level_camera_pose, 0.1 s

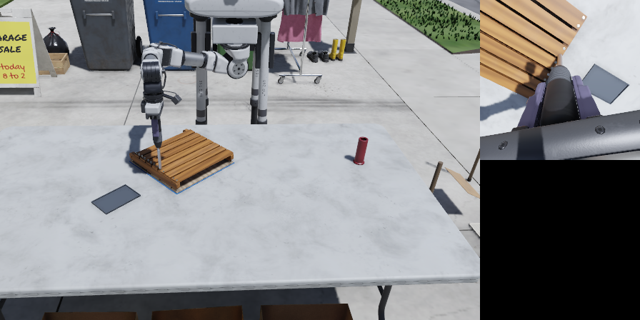R -284 742 1330, 0 100 0, 2 0 -100, 34. Base. Camera 1727, 1 54 84, 100 -2 0
R429686582500600500502500400034 B500500500

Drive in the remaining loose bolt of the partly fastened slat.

R429686582500600500502500400020
